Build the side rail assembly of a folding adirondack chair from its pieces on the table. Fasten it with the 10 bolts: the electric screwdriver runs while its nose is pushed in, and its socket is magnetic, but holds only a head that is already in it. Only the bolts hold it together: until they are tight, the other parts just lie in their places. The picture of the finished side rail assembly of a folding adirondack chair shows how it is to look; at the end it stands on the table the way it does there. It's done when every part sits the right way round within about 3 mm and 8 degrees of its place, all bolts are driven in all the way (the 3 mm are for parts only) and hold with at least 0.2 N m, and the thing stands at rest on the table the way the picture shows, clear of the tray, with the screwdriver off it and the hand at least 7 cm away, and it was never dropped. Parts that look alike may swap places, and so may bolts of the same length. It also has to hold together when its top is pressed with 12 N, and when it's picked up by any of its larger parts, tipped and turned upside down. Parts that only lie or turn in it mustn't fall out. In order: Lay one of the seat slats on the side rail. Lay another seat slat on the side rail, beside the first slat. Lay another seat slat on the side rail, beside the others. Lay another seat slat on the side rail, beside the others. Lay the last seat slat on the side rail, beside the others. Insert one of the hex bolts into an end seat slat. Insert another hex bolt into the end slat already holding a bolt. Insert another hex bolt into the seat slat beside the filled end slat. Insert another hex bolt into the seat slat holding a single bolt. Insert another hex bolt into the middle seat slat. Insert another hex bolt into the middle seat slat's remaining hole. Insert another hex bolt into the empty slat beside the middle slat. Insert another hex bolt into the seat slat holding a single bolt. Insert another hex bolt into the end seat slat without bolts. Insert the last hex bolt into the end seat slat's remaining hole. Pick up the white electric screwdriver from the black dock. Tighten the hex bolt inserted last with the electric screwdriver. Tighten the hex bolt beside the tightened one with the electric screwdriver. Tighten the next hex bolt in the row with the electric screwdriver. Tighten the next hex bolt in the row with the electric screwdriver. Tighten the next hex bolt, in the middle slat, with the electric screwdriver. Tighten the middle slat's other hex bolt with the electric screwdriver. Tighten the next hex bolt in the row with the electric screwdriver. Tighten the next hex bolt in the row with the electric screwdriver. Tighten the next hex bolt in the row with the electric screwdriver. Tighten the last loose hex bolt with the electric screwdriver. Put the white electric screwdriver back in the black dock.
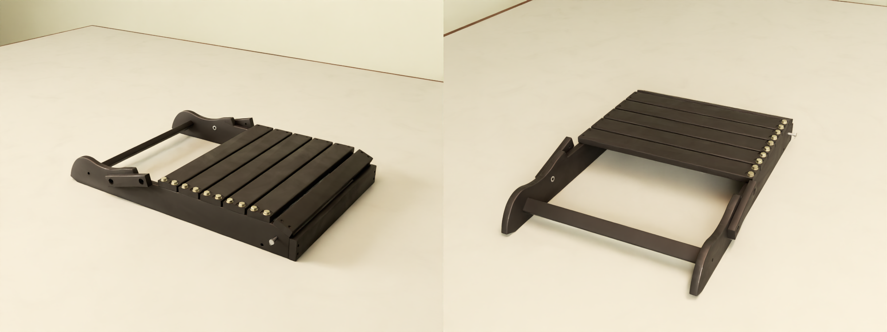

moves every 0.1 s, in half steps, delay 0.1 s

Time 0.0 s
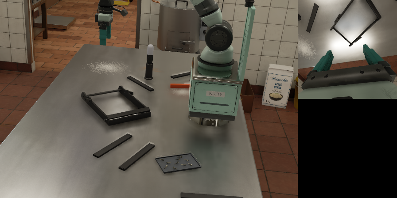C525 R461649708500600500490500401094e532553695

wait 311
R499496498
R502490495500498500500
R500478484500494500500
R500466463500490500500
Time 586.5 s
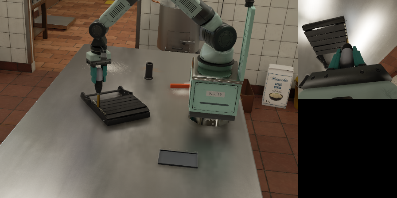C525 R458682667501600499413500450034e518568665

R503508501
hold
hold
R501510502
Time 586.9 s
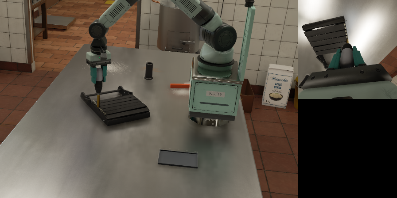C525 R458682667500600499413500450034e518568665

hold
hold
hold
hold
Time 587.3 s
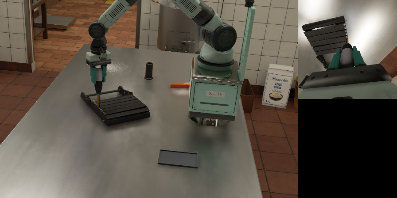C525 R458682667501600499413500450034e518569665

hold
hold
R503510501
hold
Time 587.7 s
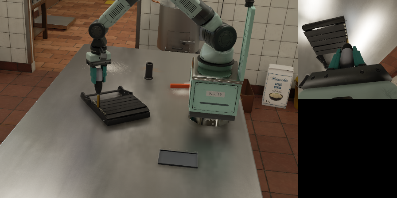C525 R458682667501600499413500450034e518569665

hold
hold
hold
R501510502
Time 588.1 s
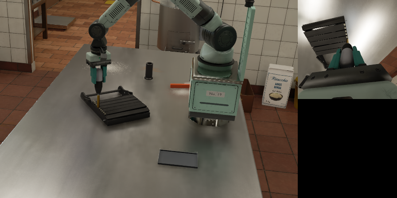C525 R458683667501600499413500450034e518569664

hold
hold
hold
hold
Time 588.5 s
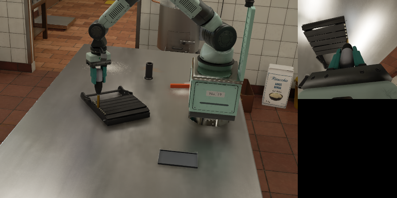C525 R458683667501600499414500449034e518569665

hold
hold
R503510501
hold
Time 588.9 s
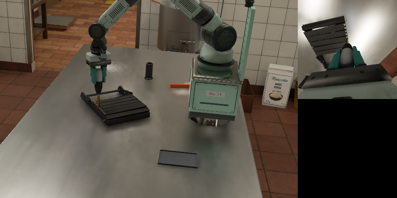C525 R458683667501600499413500450034e518569665

hold
hold
hold
hold
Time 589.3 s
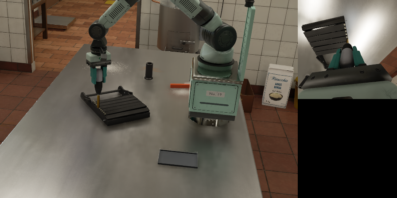C525 R458683667501600499413500450034e518569664

Re493502516
hold
R501508502
R501504502
R504502502498500504500
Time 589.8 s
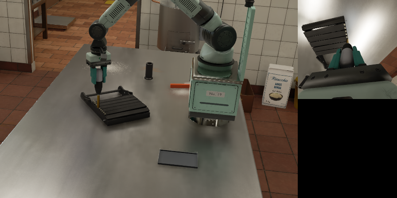C525 R458683667501600499413500450034e518569666

R508502507494500510500
R516504512489500518500
R523504517484500525500
R530508520481500531500
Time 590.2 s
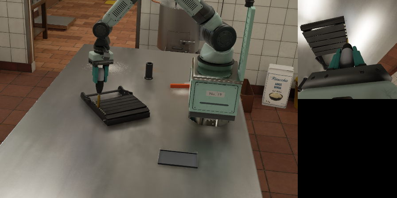C525 R460682668494600495414492450034e520565670

R532510521481500531500
R531510519484500528500
R528510516486502524500
R520506511489500518500
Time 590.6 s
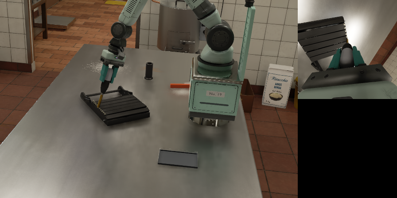C525 R467684672473594482418467453034e525559691

R509498508
R497490502503498494500
R487482501511500482500
R476478498515500478500
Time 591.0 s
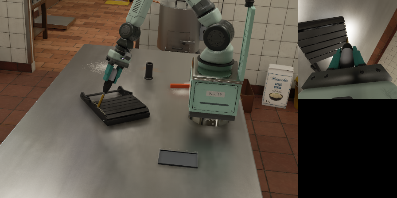C525 R469683674469593479420462453034e526558695

R468480495517500474500
R468486495520498470500
R468490493520498470500
R472494495518500476500
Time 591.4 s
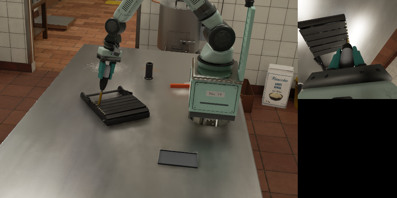C525 R463680673486598489415482450033e524560677

R476496495514500480500
R486498496507500489500
R495498498
hold
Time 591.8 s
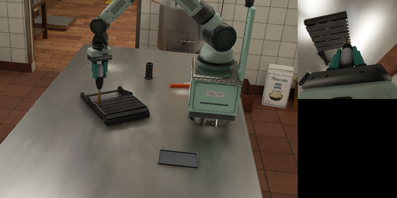C525 R459679672500600499414500449034e519566668

hold
hold
hold
hold
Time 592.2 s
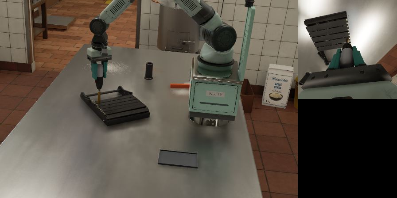C525 R459679672500600499414500449034e519566668

hold
hold
hold
hold
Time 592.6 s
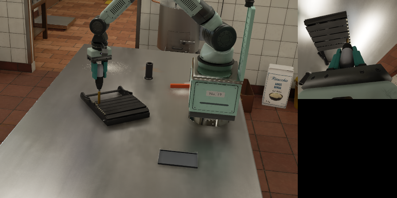C525 R459679672500600499414500449034e519566668

hold
hold
hold
hold
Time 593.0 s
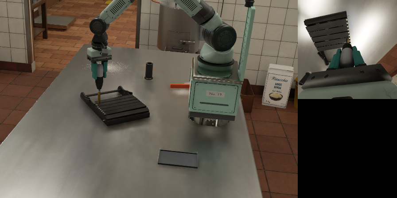C525 R459679672500600499414500449034e519566668

hold
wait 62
R499498498
R493496495
R489496493
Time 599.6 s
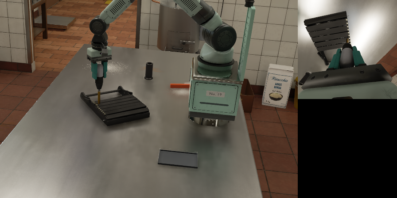C525 R458679672500600499414500449034e519566668

R488498491
R489500493
R495502496
R499504498
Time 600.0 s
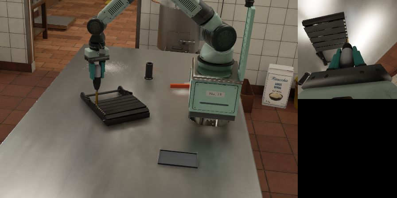C525 R456679671500600499414500449034e518568667

R500504500
R500506500
hold
hold
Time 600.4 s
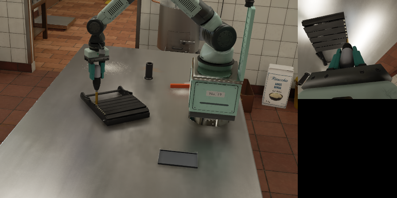C525 R456680671501600499414500449034e518568667

hold
hold
hold
hold
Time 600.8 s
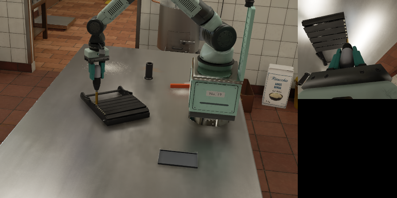C525 R456680670501600499414500449034e518568667

hold
R500502500
R501500502
R501500502
R501500502
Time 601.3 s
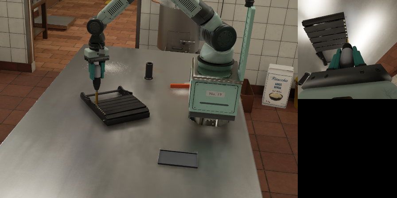C525 R456679671501600499414500449034e518568667

hold
hold
hold
hold
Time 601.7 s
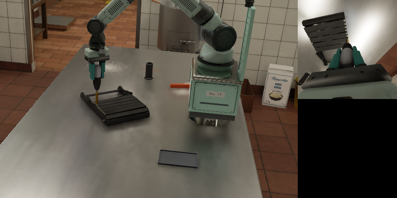C525 R456679671501600499414500449034e518568667

hold
hold
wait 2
R499500498
hold
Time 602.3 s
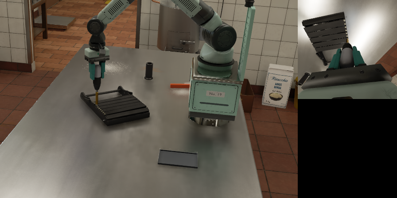C525 R456679671501600499414500449034e518568667

hold
hold
hold
hold
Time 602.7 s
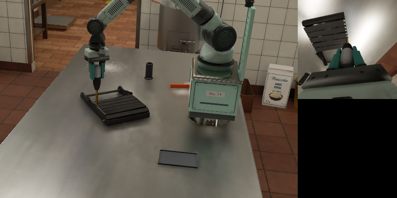C525 R456679670500600499414500449034e518568667

hold
hold
hold
R500502500
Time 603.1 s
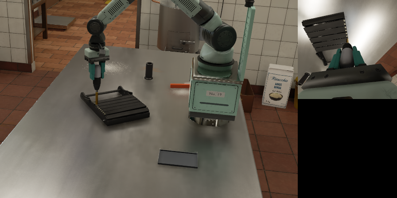C525 R456679671500600499414500449034e518568667

R501504502
R501506502
hold
R502506499
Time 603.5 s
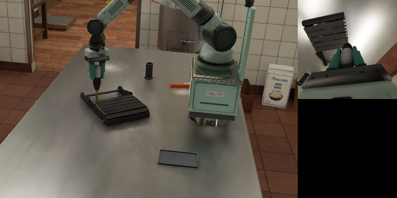C525 R456680671500600498414500449034e518568668

R502508499
hold
hold
R502506499
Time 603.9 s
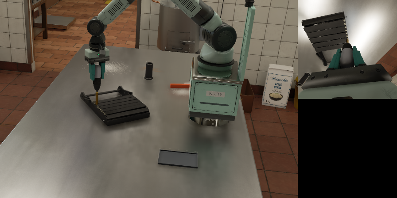C525 R456680671500600499414500449034e518568667

hold
R503508501
hold
R503506501
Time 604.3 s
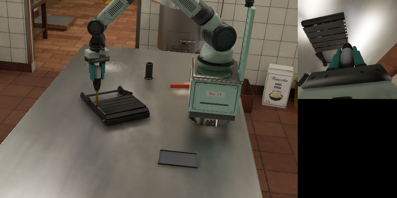C525 R456681670500600498414499449034e518568667

R503506501
R503508501
hold
hold
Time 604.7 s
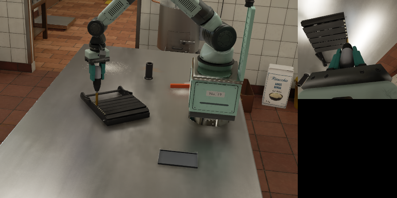C525 R456681670500600498414499449034e517568667

hold
R503508501
hold
R501508502
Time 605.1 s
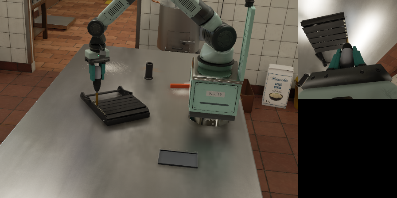C525 R456681670500600498414499449034e517568667

hold
R503508501
R503508501
hold
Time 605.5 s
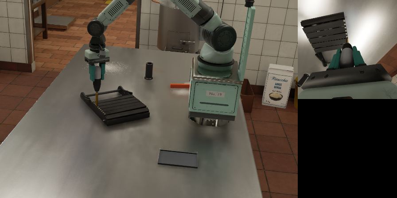C525 R456681670500600498414499449034e517569668

hold
R502508499
hold
R503508501
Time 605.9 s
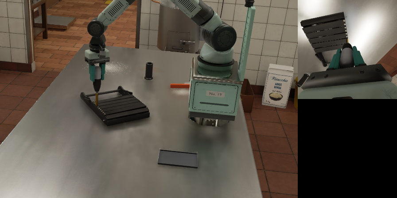C525 R456681670500600499414499449034e517569667

hold
R501508502
hold
hold
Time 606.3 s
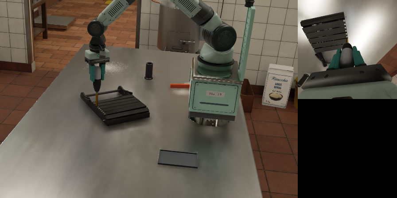C525 R456681670500600498414499449034e517569668

R503508501
hold
hold
hold
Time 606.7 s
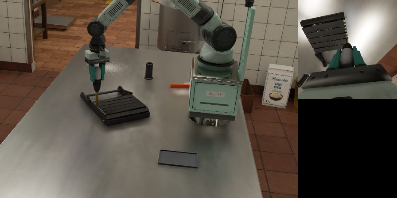C525 R456682670500600498414499449034e517569668

R503508501
hold
hold
R503508501
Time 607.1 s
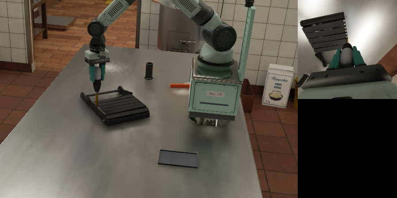C525 R456682670500600498414499449034e517569668

hold
hold
hold
R501508502
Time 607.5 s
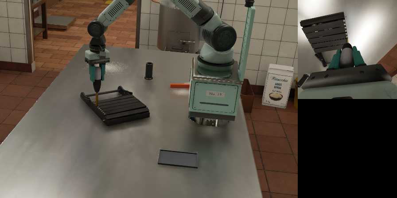C525 R456682670500600498414499449034e517569668

hold
R503508501
hold
R503508501
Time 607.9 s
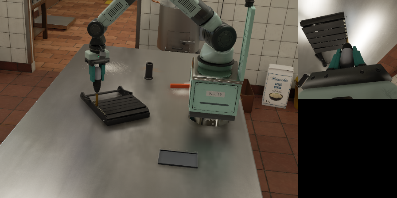C525 R456682670500600498414499449034e517569668

hold
hold
hold
R503508501
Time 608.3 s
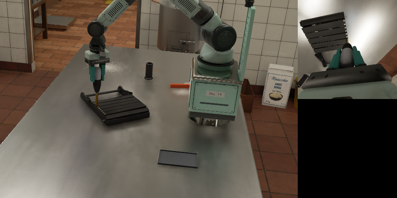C525 R456682670500600498414499449034e517569668

hold
hold
hold
hold
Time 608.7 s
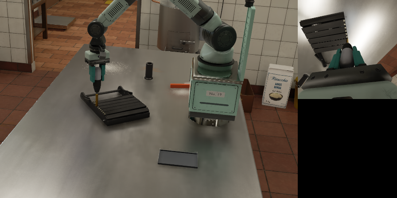C525 R456682670500600498414499449034e517569667

hold
hold
R503508501
R501508502
